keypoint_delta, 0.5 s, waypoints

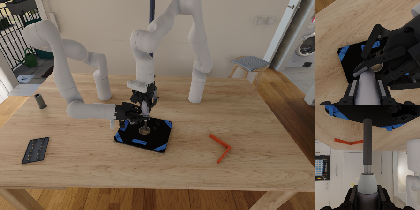R -41 588 623, 96 24 16, -17 0 99, 29. L -36 533 623, 0 100 1, -86 0 50, 30. Camera 783, 2 64 77, 100 -4 0

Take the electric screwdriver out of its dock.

R500500500505500473495500527 L500500500525500485474500515
